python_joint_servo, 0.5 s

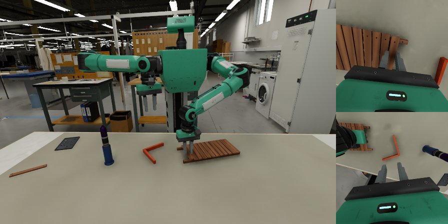R joints 104 61 -102 117 -84 88 43, 505 -301 268, 0 0 -100, 21 -98 0, 32. L joints 81 -4 -109 70 85 -69 76, 576 -131 35, 4 0 -100, -1 -100 0, 20. Torso joints 642. Base. Camera 1267 -374 515, -92 19 -33, 22 98 -4
right.servo_j([1.822, 1.072, -1.772, 2.050, -1.459, 1.531, 0.751])
right.gripper.move(0.032)
left.servo_j([1.419, -0.072, -1.908, 1.225, 1.491, -1.201, 1.334])
left.gripper.move(0.020)
torso.move(0.642)
base.move(0.000, 0.000, 0.000)

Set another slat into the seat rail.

left.servo_j([1.419, -0.072, -1.908, 1.226, 1.492, -1.202, 1.334])
left.gripper.move(0.035)
